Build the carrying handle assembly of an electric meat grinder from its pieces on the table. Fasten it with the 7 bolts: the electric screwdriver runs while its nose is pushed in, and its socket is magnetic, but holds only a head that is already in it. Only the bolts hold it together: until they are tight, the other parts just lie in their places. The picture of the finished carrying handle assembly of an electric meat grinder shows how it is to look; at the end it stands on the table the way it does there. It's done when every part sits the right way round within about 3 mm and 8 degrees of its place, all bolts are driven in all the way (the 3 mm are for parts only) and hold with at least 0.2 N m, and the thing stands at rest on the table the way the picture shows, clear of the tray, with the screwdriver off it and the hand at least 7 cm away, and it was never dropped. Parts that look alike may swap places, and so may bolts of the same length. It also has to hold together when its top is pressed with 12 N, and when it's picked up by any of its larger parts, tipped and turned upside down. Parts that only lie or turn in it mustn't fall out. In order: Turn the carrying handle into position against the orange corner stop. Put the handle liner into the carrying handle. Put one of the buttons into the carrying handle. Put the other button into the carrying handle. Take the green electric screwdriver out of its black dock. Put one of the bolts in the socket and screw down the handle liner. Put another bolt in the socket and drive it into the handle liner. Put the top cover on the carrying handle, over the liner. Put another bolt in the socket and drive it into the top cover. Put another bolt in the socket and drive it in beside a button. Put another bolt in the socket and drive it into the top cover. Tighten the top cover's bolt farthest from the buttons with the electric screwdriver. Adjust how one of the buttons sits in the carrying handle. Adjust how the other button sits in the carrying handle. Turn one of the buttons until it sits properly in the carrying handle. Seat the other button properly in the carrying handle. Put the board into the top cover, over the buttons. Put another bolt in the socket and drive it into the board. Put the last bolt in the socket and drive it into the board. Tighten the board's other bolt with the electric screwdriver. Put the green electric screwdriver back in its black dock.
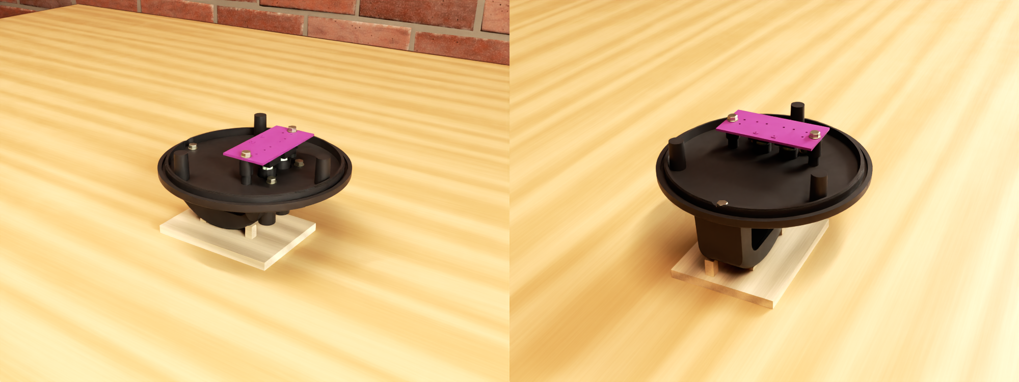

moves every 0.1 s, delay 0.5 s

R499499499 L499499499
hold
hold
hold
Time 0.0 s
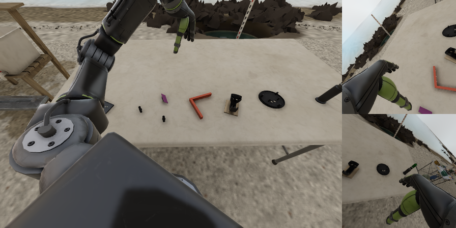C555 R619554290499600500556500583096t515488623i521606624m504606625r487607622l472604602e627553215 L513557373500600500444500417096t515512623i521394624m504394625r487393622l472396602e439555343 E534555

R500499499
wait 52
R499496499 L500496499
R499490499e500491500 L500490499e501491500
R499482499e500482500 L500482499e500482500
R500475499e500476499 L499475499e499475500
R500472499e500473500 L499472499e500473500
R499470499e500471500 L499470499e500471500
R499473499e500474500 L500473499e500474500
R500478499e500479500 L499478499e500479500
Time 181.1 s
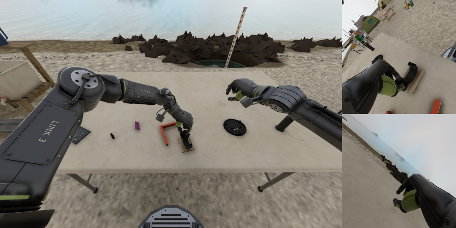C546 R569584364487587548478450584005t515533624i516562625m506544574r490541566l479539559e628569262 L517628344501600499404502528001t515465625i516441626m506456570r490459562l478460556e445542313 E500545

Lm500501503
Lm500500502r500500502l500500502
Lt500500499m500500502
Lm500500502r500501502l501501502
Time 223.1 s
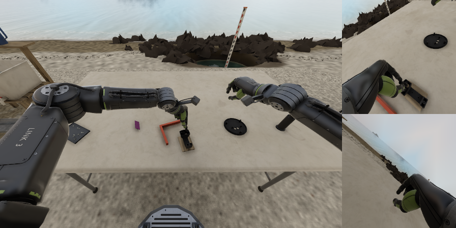C545 R568582368487587548479450584005t515533624i516562625m506544574r490541566l479539559e626569266 L518616351523594475470483406001t515466624i516443626m506456569r490459561l479460556e427552315 E500545

L499505498
L500504498
hold
L500501499t500496499
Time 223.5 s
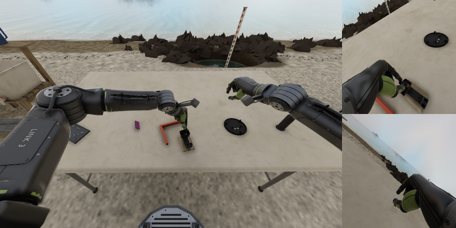C545 R568582368487587548479450584005t515533624i516562625m506544574r490541566l479539559e626569266 L518619351523594475470483406001t515466624i516443626m506456569r490459561l479460556e427554315 E500545

hold
hold
hold
hold
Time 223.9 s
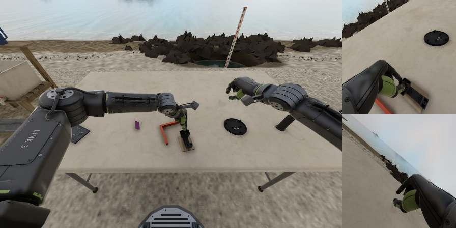C545 R568582368487587548479450584005t515533624i516562625m506544574r490541566l479539559e626569266 L518621351523594475470483406001t516466624i516443626m506456569r490459561l479460556e428555315 E500545

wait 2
L499500499
L499501499499501500500
L500501499
L500500499
L499500499
hold
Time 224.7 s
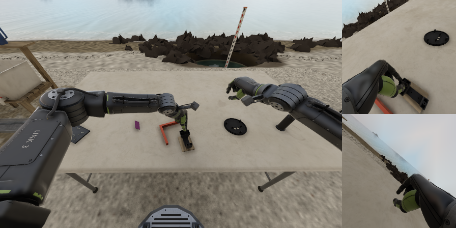C545 R568582368487587548479450584005t515533624i516562625m506544574r490541566l479539559e626569266 L518622351523594476470483406001t515466624i516443626m506456569r490459561l479460556e428556315 E500545

L498499500
hold
L498499501
L499499500502500501500
